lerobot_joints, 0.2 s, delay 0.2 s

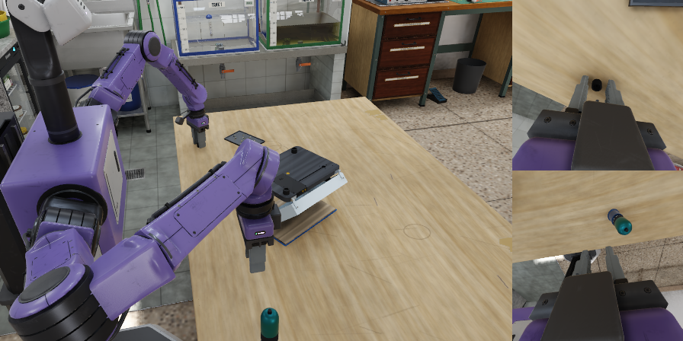R joints 157 69 41 121 -28 -113 80, 402 -298 263, 0 1 -100, 0 -100 -1, 30. L joints 139 44 -34 85 5 -44 -10, 367 631 18, 0 0 -100, 44 -90 0, 34. Torso joints 683. Base. Camera 292 -844 827, 17 82 -55, 98 -22 -1
{"right_j1.pos": 156.8, "right_j2.pos": 68.6, "right_j3.pos": 40.5, "right_j4.pos": 121.1, "right_j5.pos": -28.0, "right_j6.pos": -113.0, "right_j7.pos": 80.3, "right_grip.pos": 32, "left_j1.pos": 139.5, "left_j2.pos": 44.2, "left_j3.pos": -33.9, "left_j4.pos": 85.3, "left_j5.pos": 4.5, "left_j6.pos": -44.5, "left_j7.pos": -10.1, "left_grip.pos": 36, "t1.pos": 683.4, "forward.pos": 0.0, "left.pos": 0.0, "turn_left.pos": 0.0}

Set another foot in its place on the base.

{"right_j1.pos": 156.8, "right_j2.pos": 68.5, "right_j3.pos": 40.5, "right_j4.pos": 121.1, "right_j5.pos": -28.0, "right_j6.pos": -113.0, "right_j7.pos": 80.3, "right_grip.pos": 32, "left_j1.pos": 139.9, "left_j2.pos": 44.2, "left_j3.pos": -34.4, "left_j4.pos": 86.0, "left_j5.pos": 4.4, "left_j6.pos": -44.1, "left_j7.pos": -10.4, "left_grip.pos": 36, "t1.pos": 683.4, "forward.pos": 0.0, "left.pos": 0.0, "turn_left.pos": 0.0}
